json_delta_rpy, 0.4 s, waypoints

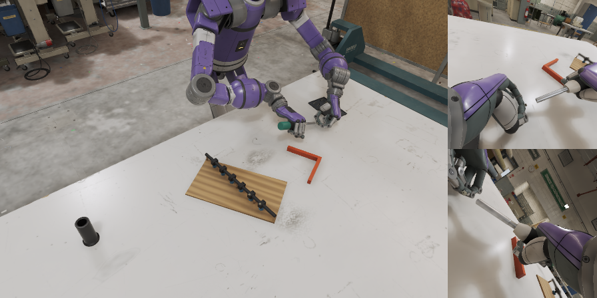R 551 -90 793, 52 -27 -81, 85 28 45, 0, tips 35 64 103, 20 37 69, 5 36 68, -9 33 62. L 507 71 773, -18 -69 -70, -97 1 24, 0, tips 18 -41 106, 20 -53 107, 6 -45 63, -10 -43 56. Base. Camera 1149 -800 1596, -61 39 -69, 53 85 1

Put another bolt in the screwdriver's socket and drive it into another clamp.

{"right": {"position": {"x": -1.8, "y": 11.1, "z": -7.5}, "rotation": {"roll": 0.7, "pitch": 0.0, "yaw": 0.3}, "thumb": {"thumb_x": -1.2, "thumb_y": 0.9, "thumb_z": -0.8}, "index": {"index_x": 1.9, "index_y": 8.8, "index_z": -11.2}, "middle": {"middle_x": 0.0, "middle_y": 7.1, "middle_z": -10.3}, "ring": {"ring_x": -1.4, "ring_y": 9.9, "ring_z": -8.1}}, "left": {"position": {"x": -0.3, "y": 0.1, "z": 0.1}, "rotation": {"roll": 0.0, "pitch": 0.0, "yaw": 0.1}, "thumb": {"thumb_x": 0.7, "thumb_y": -4.1, "thumb_z": -2.1}, "index": {"index_x": 0.5, "index_y": 4.7, "index_z": -2.9}, "middle": {"middle_x": 0.0, "middle_y": 0.0, "middle_z": -0.1}, "ring": {"ring_x": 0.0, "ring_y": 0.1, "ring_z": 0.4}}, "base": {"forward": 0.1, "left": 0.2, "turn_left": 0.0}}
